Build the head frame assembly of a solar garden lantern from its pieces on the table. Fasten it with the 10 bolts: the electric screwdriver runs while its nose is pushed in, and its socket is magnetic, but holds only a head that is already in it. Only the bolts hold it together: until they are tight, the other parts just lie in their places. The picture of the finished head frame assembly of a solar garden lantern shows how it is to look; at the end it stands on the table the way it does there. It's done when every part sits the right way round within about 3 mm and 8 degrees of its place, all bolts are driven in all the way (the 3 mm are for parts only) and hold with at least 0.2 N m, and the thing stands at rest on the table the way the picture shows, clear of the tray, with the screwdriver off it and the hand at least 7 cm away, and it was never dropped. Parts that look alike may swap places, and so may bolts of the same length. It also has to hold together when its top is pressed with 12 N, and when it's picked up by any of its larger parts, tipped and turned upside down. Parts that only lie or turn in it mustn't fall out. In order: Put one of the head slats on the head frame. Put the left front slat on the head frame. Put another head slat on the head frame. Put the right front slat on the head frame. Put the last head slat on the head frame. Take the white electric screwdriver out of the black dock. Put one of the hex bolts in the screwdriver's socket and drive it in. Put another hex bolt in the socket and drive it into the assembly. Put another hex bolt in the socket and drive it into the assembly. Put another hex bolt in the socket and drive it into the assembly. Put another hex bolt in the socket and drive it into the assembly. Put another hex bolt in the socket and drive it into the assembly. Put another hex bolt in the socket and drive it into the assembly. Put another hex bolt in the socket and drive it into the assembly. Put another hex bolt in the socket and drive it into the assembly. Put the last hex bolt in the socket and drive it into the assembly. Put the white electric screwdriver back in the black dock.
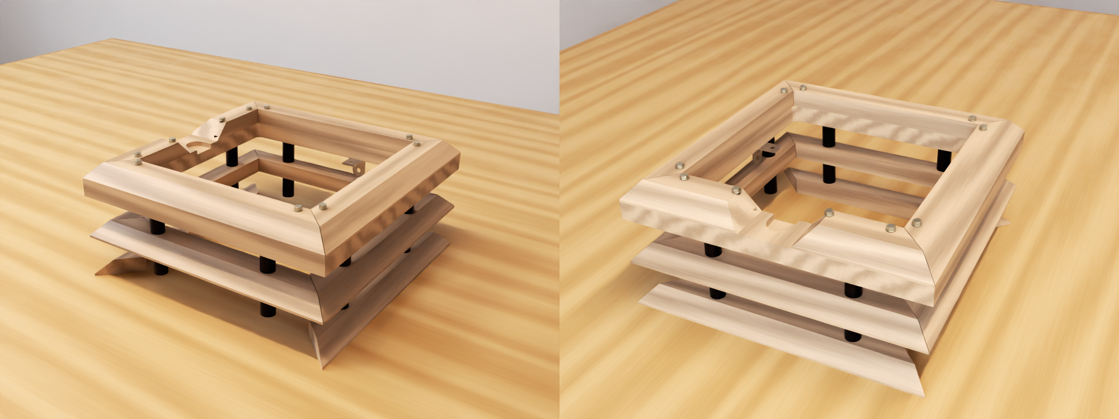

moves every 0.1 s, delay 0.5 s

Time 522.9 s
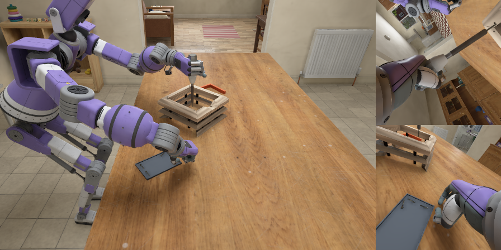C533 R492646423481597518581505558003t517534606i518561608m507544574r490540566e415582417 L519580483600505503498496600000t535436602i520463569m505464568r491468564e436604563

L511501497e505485501
L512502496e505485500
L511502496m501490490r498490488e504487499
L507502496e503490498
L504501497
L502501499e502494502
R500500500 L501502500e502494504
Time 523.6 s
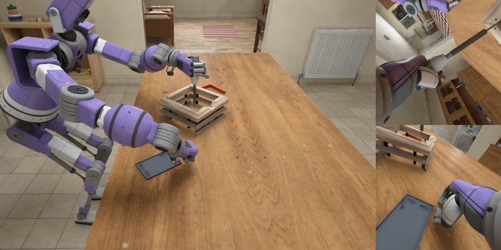C533 R492646423481597518581505558003t517534606i518561608m507544574r490540566e415582418 L523581482600505503497496600000t535436602i520463569m505464568r491468564e437599563

L500502501e502495504
L499502500t499497499e501495503
L500502500
L500501500m500490489e502495503
L500502500r499489488
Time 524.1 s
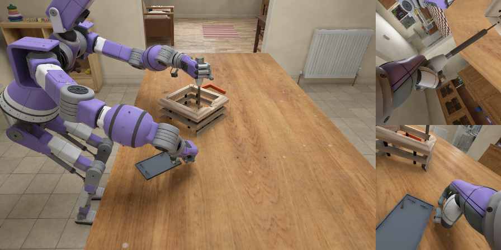C533 R492646423481597518581505558003t517534606i518561608m507544574r490540566e415582418 L526582481600505503497496600000t535436602i520463569m506464568r490468564e439596563

Lt499498498
hold
Lt499498499
hold
hold
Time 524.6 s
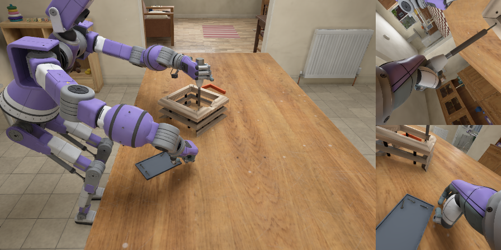C533 R492646423481597518581505558003t517534606i518561608m507544574r490540566e415582418 L526583481600505503497496600000t535436603i520463569m506464568r490468564e439594564

hold
hold
hold
hold
Lr500489488
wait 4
L500500500e500497501
L500498500r499489488
L500497499e502493503
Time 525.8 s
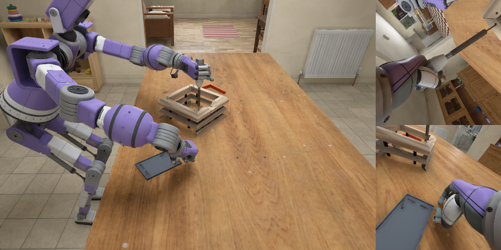C533 R492645423481597518581505558003t517534606i518561608m507544574r490540566e415582418 L526583481600506503497496600000t535437603i520463569m506464568r491468564e439594564

hold
Le502494502
L499500500
hold
L500503500r498489488
Li501492490
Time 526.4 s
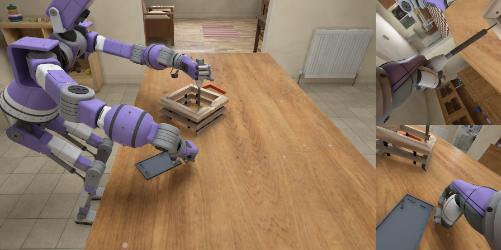C533 R492646423481597518581505558003t517534606i518561608m507544574r490540566e415582418 L526583480600505503497496600000t535437603i520463569m506464568r491468564e440592565

hold
Lt499497498
Lm499490489
Lt499496498
Lt499496498
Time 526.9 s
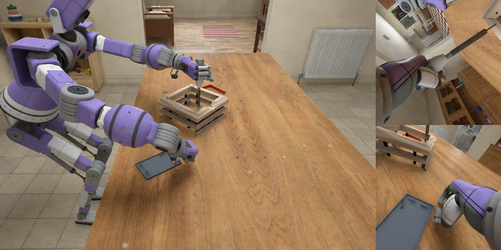C533 R492646423481597518581505558003t517534606i518561608m507544574r490540566e415582417 L526584480600505503497496600000t535437603i520463569m506464568r491468564e440592565

Li501492489
Lt499496497m500490489
hold
hold
Lt499496497m501490489
Lr499489488
Lt498495497
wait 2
L500501500
L500503500
L500504500
L499505500i502493489
L499505500
L500504500t499496498
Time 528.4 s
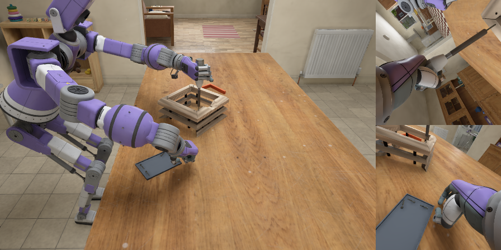C533 R492646423481597518581505558003t517534606i518561608m507544574r490540566e415582417 L526584480600505503497496600000t534435602i520463569m506464568r491468564e440592565

L501503499t500498500r499489488
L501502499t500499500
L501502500
L501504500m500490489
L501505500
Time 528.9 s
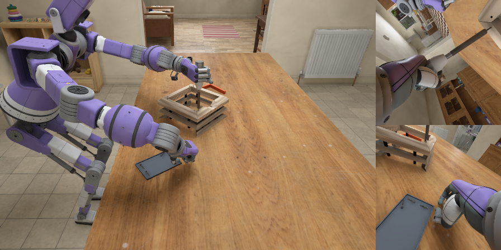C533 R492646423481597518581505558003t517534606i518561608m507544574r490540566e415582417 L526586480600505503497496600000t535435602i520463569m506464568r491468564e439594565

L501506500
L501506500
hold
Li501493489
hold
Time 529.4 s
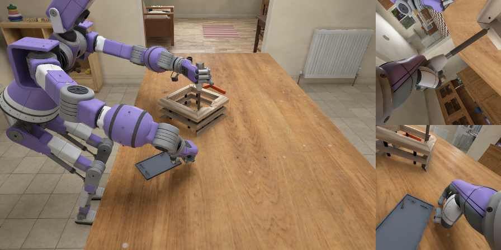C533 R492645423482597518581505558003t517534606i518561608m507544574r490540566e415582417 L526587480600506503498496600000t536437603i520463569m506464568r491468564e439594565

hold
hold
Lt498497498
hold
L501504500t498496497
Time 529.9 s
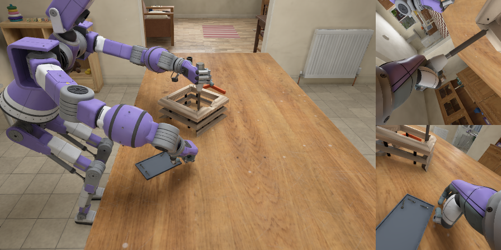C533 R492645423482597518581505558003t517534606i518561608m507544574r490540566e415582418 L526588480600506502498496600000t536437603i520463569m506464568r491468564e439594565

hold
hold
Lt498496498
hold
hold
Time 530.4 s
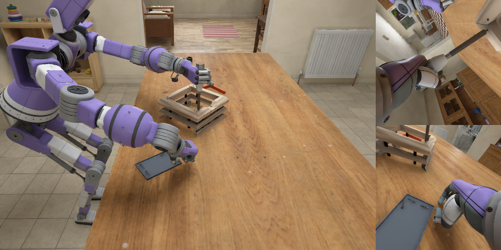C533 R492645423482597518581505558003t517534606i518561608m507544574r490540566e415582417 L526588480600506502498496600000t535436603i520463569m506464568r491468564e439594565

Lt500498499
L501505500
Li501492489
hold
hold
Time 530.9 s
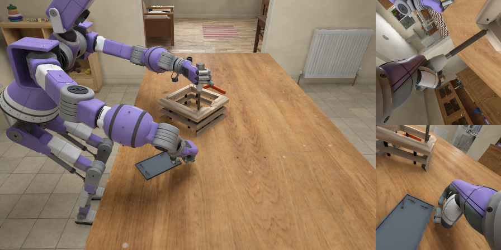C533 R492645423482597518581505558003t517534606i518561608m507544574r490540566e415582417 L526588480600506503498496600000t534436602i520463569m506464568r491468564e439594565

hold
L500504500t499497498
hold
L501505500t498496498m499490490
hold
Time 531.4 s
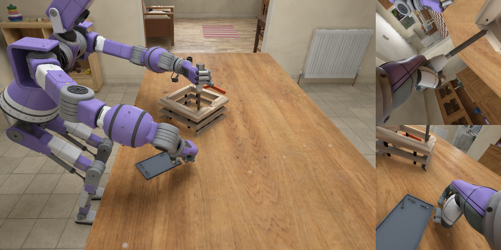C533 R492645423482597518581505558003t517534606i518561608m507544574r490540566e415582417 L526588480600506502498496600000t535436603i520463569m506464568r491468564e439594565

hold
Lr500490487
Lt499495497m500490489
Lm501490489
hold
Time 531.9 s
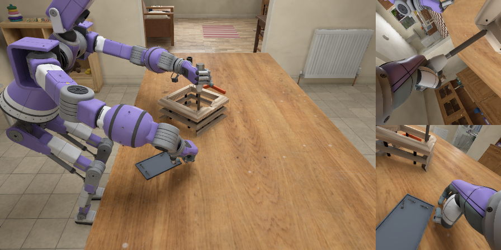C533 R492645423482597518581505558003t517534606i518561608m507544574r490540566e415582417 L526588480600506502498496600000t535436603i520463569m505464568r491468564e439594565

R499501501 L501505500
R496502503500501501500 Li501493489
R493504506 Lt498495497
R490506510500501500500
R489508511
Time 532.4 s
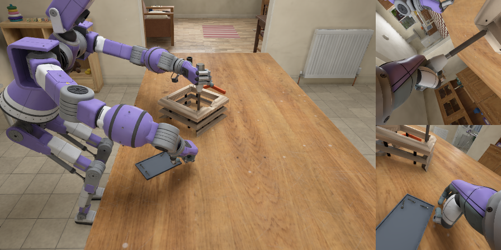C533 R492645423482597518581505558003t517534606i518561608m507544574r490540566e415582417 L526589480600506502498496600000t535436602i520463569m505464568r491468564e439594565

R491509509500501500500 Lt498494496r499489488
R495509505
R498508503
R500507501 Lt499494496
R500505500
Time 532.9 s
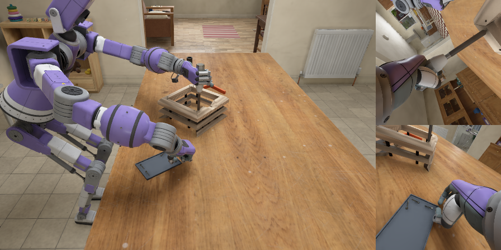C533 R488647426481597518582505557003t517534606i518561608m507544574r490540566e409581413 L526589480600507502498496600000t534436602i520463569m505464568r491468564e439594565

R500503500 L500505500
R500503500
hold
Li502493489
Ri499501501
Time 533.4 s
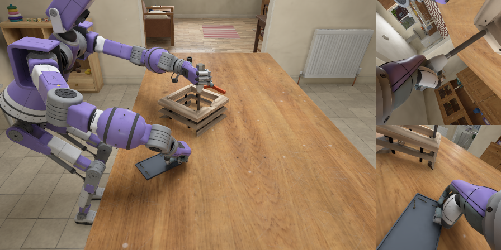C533 R486651428481597518582505557003t517534606i518560607m507544574r490540566e408582412 L526589480600506502498496600000t534435602i520463569m505464568r491468564e439594565

hold
Lt499498499
Rt500503500i500498501 L501505499t499499500
Rt500504500i500496501
Rt500504500
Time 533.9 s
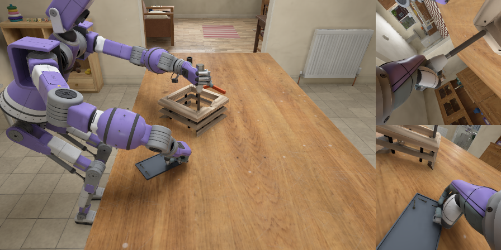C533 R486651429482597518582505557003t517534606i518560607m507544574r490540566e408582412 L526589480600506502498496600000t535435602i520463569m505464568r491468564e439594565

Ri500496501 Lt499498499r498490488
R500502499t500502500i500496500 L501504500
Ri500496500
Rt500503500i500497500
Rt500500499i500500501 L501505500
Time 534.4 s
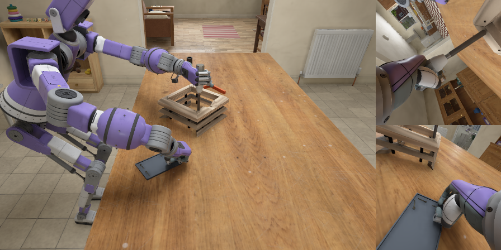C533 R486651429482597518582505557000t517538606i519556608m507544574r490540566e408582412 L526589480600506502498496600000t535437603i520463569m505464568r491468564e439595565

Rt500502498i500498499m500500499r500500499
Rt501503498i501497498m500500497r500500497 Lr499489488
R500502499
R498502497m500500497r500500497 Lr500489488
R496502496m500500497r500500497 Li501493489
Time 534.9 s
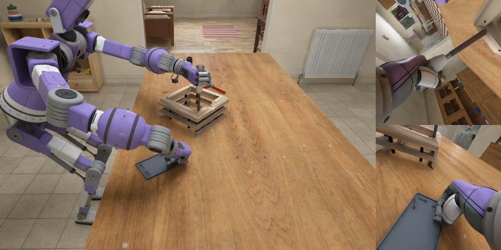C533 R486651428481597518582505557000t517539607i519553608m507544574r490540566e408582412 L526589480600506502498496600000t535437603i520463569m505464568r490468564e439595565

R494501495m500500497
R493501495m500500497r500501498
R494502495e496496497 Lt499497498
R495502496r500501499 L501505500
R495502496 L501505500
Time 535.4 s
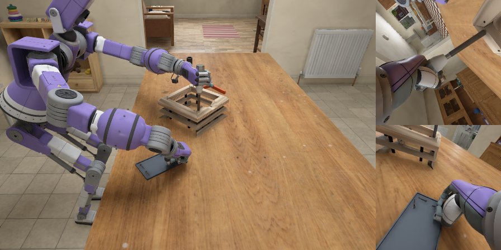C533 R486652428481597518582505557000t518539606i520552607m507544570r490540562e407582412 L526589480600506502498496600000t535437603i520463569m505464568r491468564e439595565

R495502496 Lm500490490
R497501497
Rt500502499i500498499 Lt499497498
Rt500501500i500499500 Lt499496498i501492489
Rt500499500i500501500
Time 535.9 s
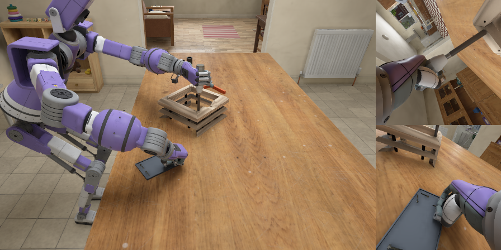C533 R482652426481597518582505557000t518539606i520552608m507544567r490542559e404581410 L526590480600506503498496600000t535437603i520463569m505464568r491468564e439595565

Rt500498500i500502500 Lt499496497
Rt500497500i500503500 Lr499489488
Rt500497500i500503500 Lt498495497
Rt500496500i499507500m500500502r500500501
Ri499507500m500500504r500499504
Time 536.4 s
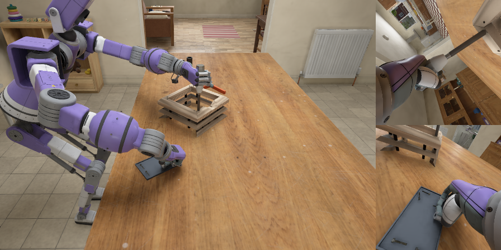C533 R481652425481597518582505557000t518539606i519553608m507544567r490542559e404581410 L526590480600506502498496600000t535436603i520463569m505464568r491468564e439595565

Ri499506500m500500505r500499505
Ri499504501m500500505r500499505
Ri499502501 Lt498495497
Ri499501501
hold
Ri499500501 Lt499494496
